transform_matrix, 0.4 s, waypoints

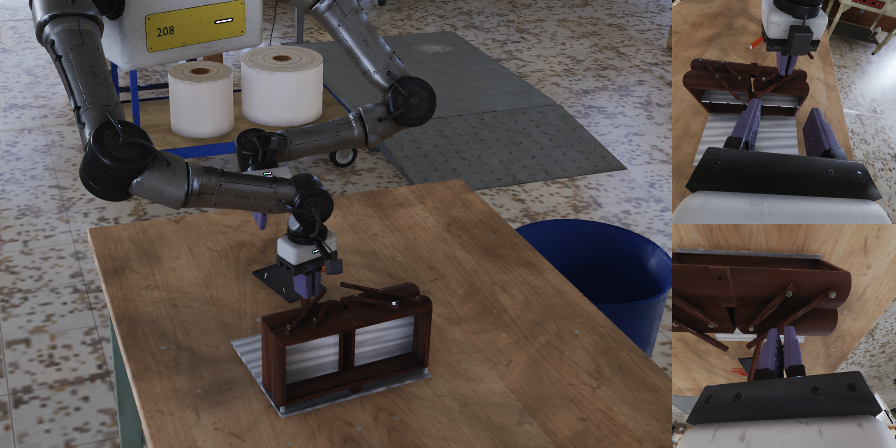R 468 -6 215, 0 0 -100, 5 -100 0, 6. L 306 40 274, 90 -25 -36, -27 -96 -1, 54. Base. Camera 1778 -906 1174, -71 52 -46, 58 81 2
right matrix: 0.999 0.048 -0.002 0.468 0.048 -0.999 0.002 -0.006 -0.002 -0.002 -1.000 0.215; gripper: 0.006
left matrix: 0.344 -0.273 0.899 0.306 -0.103 -0.962 -0.253 0.040 0.933 -0.006 -0.359 0.274; gripper: 0.054
base: 0.000 0.000 0.000

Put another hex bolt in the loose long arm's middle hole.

right matrix: 0.999 0.048 -0.002 0.474 0.048 -0.999 0.002 -0.003 -0.002 -0.002 -1.000 0.198; gripper: 0.000
